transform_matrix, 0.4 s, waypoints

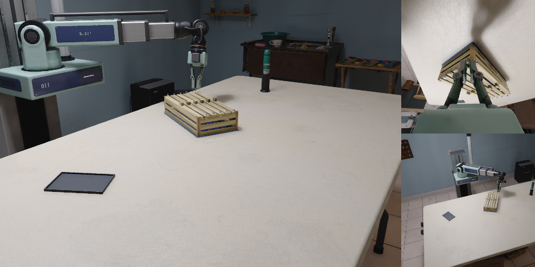R 527 369 97, 8 -24 -97, 92 38 -1, 6. Base. Camera 1405 -873 449, -53 77 -35, 82 57 -1
matrix: -0.373 0.924 0.084 0.527 0.892 0.382 -0.240 0.369 -0.254 -0.015 -0.967 0.097; gripper: 0.006
base: 0.000 0.000 0.000

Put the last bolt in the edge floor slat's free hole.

matrix: -0.373 0.924 0.084 0.527 0.893 0.382 -0.238 0.369 -0.252 -0.014 -0.968 0.090; gripper: 0.000
